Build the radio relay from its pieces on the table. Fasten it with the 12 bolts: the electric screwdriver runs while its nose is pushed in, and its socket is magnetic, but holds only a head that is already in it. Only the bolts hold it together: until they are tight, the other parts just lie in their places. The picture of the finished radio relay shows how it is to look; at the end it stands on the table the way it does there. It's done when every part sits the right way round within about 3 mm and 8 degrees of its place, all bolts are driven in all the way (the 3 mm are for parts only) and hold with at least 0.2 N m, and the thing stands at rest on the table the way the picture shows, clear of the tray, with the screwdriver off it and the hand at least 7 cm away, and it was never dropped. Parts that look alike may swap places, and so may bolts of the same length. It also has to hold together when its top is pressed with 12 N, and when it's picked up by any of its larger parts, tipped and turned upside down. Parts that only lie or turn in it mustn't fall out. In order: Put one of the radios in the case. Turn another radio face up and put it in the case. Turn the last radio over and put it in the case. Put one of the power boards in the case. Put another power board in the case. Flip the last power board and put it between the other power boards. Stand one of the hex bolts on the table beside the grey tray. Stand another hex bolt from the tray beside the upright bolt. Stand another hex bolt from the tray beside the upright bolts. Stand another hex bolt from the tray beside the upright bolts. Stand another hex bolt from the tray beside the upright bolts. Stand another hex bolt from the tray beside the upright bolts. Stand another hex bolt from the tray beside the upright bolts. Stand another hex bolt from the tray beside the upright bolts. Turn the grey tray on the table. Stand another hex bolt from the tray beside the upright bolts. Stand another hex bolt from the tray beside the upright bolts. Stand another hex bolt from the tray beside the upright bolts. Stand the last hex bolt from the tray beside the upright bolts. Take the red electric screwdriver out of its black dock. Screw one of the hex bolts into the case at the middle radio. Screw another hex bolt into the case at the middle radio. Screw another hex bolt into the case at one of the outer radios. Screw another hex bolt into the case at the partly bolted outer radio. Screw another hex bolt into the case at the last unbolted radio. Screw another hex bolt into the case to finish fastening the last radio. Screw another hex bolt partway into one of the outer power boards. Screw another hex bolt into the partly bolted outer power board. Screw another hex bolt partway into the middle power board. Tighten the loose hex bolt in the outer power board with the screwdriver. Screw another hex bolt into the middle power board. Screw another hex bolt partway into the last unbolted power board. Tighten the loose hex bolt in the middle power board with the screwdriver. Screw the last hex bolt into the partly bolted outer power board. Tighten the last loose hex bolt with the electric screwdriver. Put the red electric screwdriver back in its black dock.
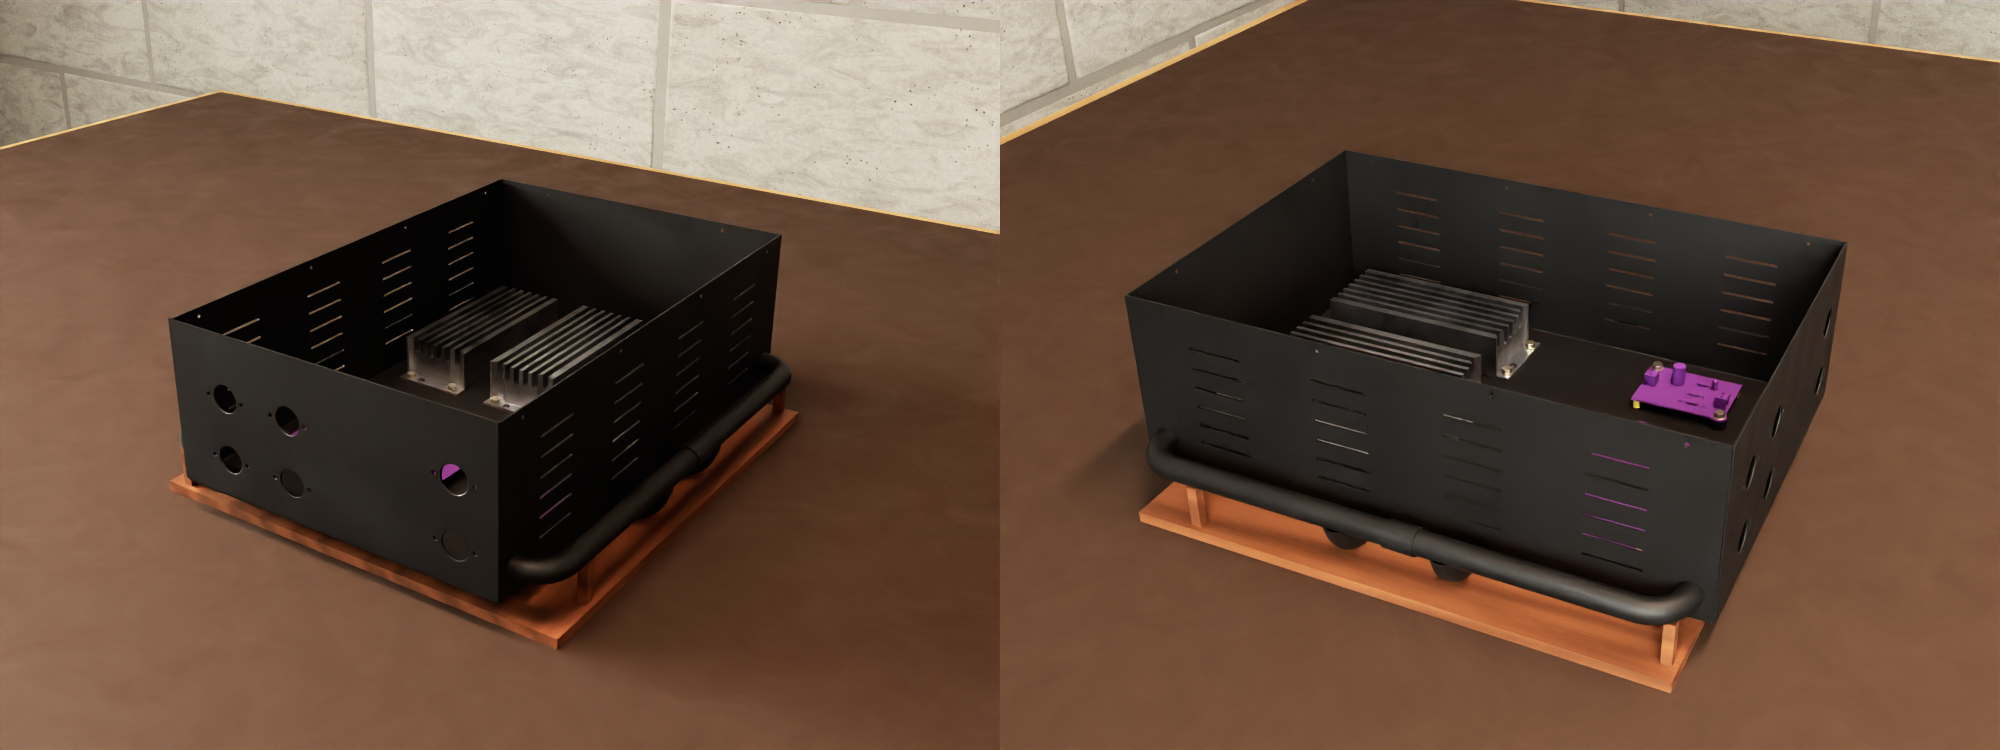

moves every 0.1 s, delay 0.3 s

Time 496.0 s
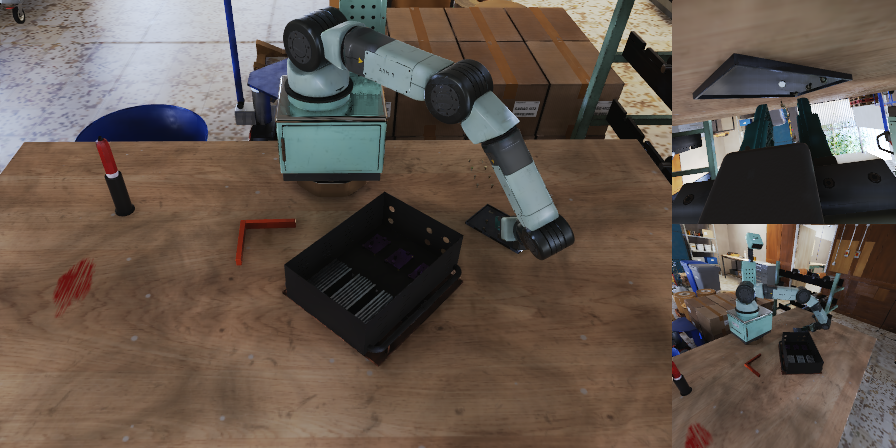C543 R603718485496558581400500495028e561630480

R499502500
R498505500500501500500
R498506500
R499506500
R500506500
R500505500
R500504500
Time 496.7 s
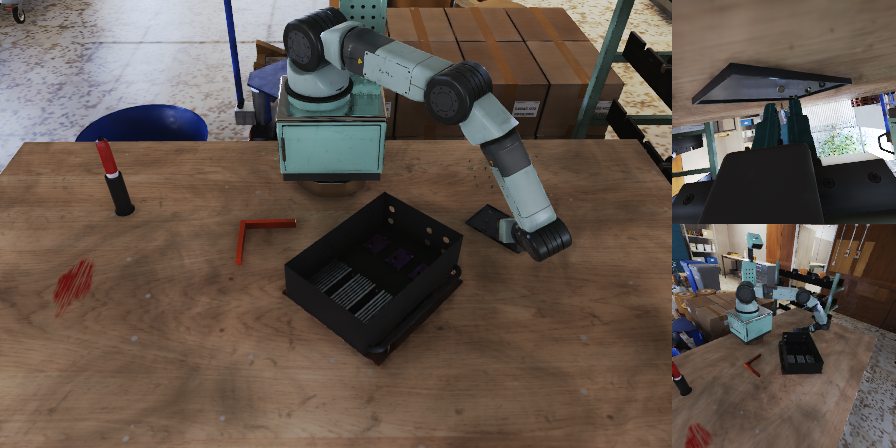C543 R602719485496558582400500496012e561631479

R500504500
R499504500
R499503500
R499502500
R500502500
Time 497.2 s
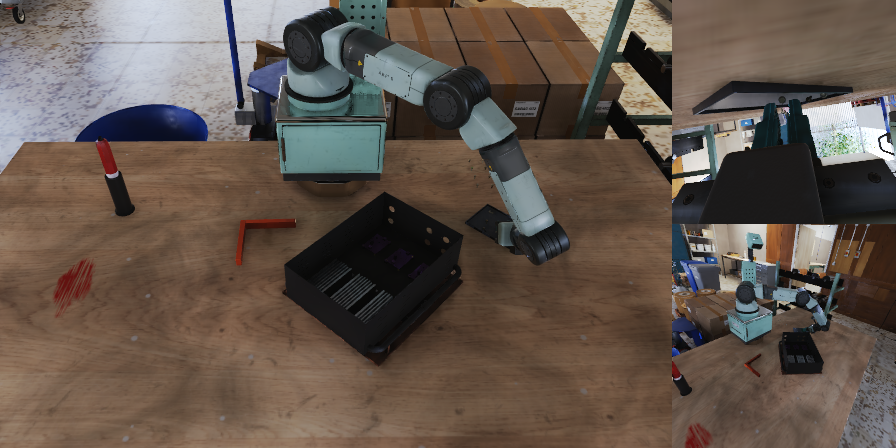C543 R602722485496558582400500496012e561633479

R500503499
R500500500
hold
hold
hold
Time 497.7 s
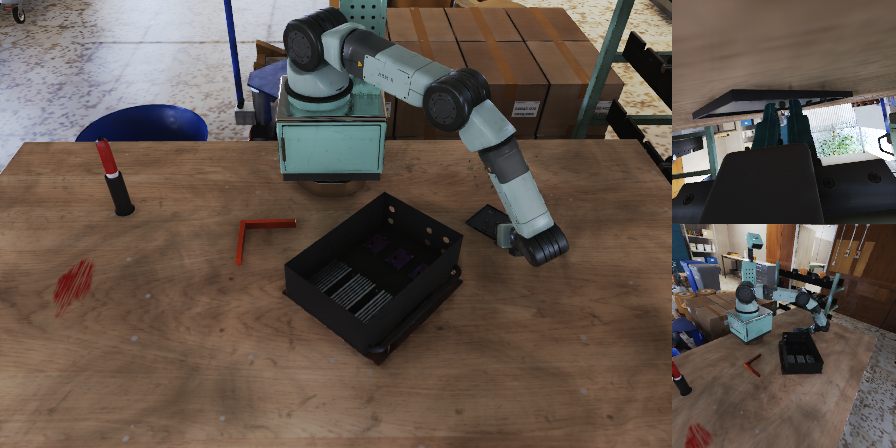C543 R602723485497558582400500496012e560634479

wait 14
R500500499500500500496
hold
R500500500500500500496
R500500501500500500497
hold
